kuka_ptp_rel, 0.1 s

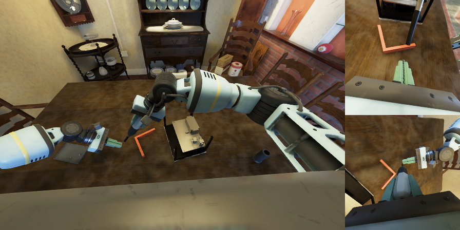R joints 95 14 -82 98 -97 62 -97, 426 117 253, 0 57 -82, 0 82 57, 33. L joints 77 63 -92 93 128 -47 90, 427 258 71, 0 -72 -69, -100 0 0, 2. Torso joints 476. Base. Camera 142 -5 633, 64 -4 -77, -6 -100 0

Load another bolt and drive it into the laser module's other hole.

R: PTP_REL {A1 -0.10, A2 -0.21, A3 -0.09, A4 -0.24, A5 -0.12, A6 -0.11, A7 -0.04}
R: GRIP(22.5)
L: GRIP(0.0)
